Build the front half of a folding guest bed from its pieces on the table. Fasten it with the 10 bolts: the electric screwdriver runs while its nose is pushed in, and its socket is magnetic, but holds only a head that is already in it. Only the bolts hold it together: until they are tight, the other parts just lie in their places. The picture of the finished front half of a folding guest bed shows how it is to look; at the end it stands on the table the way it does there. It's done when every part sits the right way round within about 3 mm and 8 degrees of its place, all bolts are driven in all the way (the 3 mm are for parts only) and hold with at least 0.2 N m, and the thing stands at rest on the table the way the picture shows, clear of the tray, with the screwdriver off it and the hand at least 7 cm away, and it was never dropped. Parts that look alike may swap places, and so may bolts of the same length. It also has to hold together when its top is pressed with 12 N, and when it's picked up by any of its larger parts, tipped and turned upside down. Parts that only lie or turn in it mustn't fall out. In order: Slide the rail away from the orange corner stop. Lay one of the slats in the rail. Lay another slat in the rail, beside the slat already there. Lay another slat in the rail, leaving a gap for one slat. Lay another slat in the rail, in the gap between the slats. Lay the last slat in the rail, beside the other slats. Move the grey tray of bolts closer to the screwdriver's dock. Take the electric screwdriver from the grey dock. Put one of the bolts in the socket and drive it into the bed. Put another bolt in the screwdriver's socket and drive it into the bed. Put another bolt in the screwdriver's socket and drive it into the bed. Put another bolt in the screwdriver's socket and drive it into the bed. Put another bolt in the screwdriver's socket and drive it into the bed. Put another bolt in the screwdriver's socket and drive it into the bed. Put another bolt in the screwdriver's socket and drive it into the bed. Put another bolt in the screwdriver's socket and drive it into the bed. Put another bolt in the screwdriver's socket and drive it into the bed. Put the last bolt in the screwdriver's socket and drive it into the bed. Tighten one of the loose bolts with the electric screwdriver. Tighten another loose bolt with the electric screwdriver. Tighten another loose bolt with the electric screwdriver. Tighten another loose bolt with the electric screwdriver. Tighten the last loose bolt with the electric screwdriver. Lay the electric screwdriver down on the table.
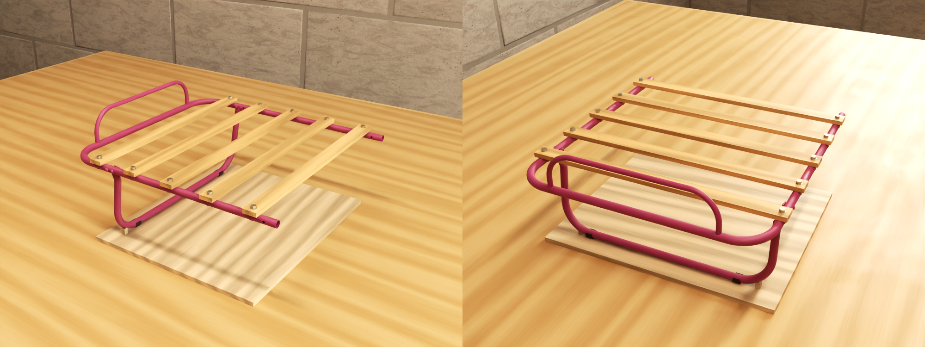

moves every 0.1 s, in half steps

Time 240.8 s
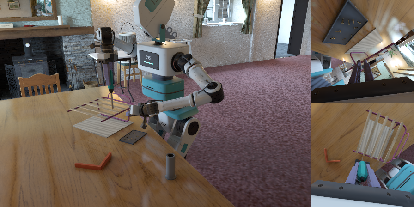C520 R433604603501600500540499591028e417548676 L456650609447544573416464460012e564600551

R441508470 L501520498448524513500
R454514479 L501520498447526510500
R473518489 L504520498448530508500
R492520497 L504518498451532508503
R498512499 L505518496452534506500e456488490
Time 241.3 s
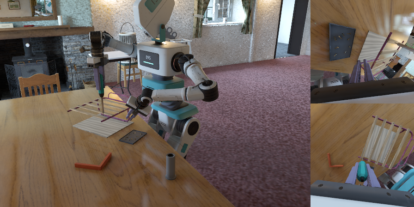C520 R423608598500600500540500592028e417552673 L457656609459571557416446507012e556597549

L503518495453538505500
L502518497454540503500
L502518497457540500497
L503518495458542498500
L505518496459544496500
